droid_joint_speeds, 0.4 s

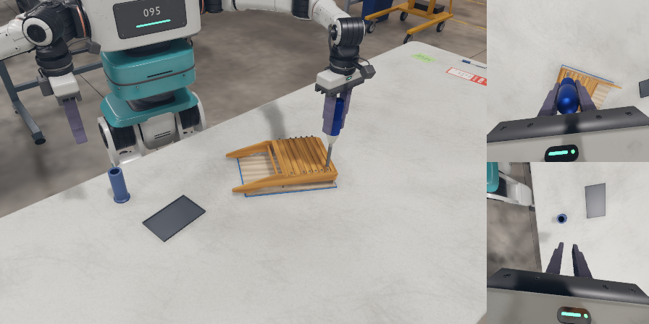R joints 85 65 -64 121 -81 109 -33, 369 -290 271, 0 0 -100, 100 0 0, 22. L joints 93 38 -87 62 -91 95 -151, 590 314 214, 1 0 -100, 9 -100 0, 37. Torso joints 367. Base. Camera 1227 -339 809, -67 39 -63, 51 86 0

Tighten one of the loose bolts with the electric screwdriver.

[0.00, 0.00, 0.00, -0.01, 0.00, 0.00, -0.01, 0.83, 0.00, 0.63, 0.05, 0.91, 0.06, 0.08, 0.16, 0.79, 0.000, 0.000, 0.000, 0.000]
